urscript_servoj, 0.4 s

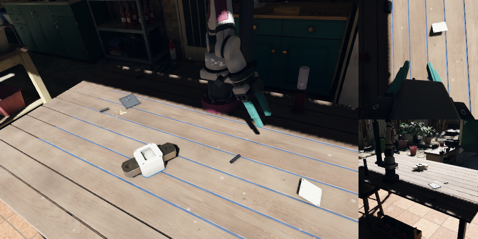R joints -32 15 121 24 48 -89, 250 270 168, -10 40 -91, 98 -12 -16, 43. Camera 872 454 650, -63 -51 -59, -54 83 -14
servoj([-0.5639, 0.2699, 2.1096, 0.4170, 0.8380, -1.5503])
rq_move(118)

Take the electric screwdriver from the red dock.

servoj([-0.6643, 0.2341, 2.1560, 0.4745, 0.8939, -1.8233])
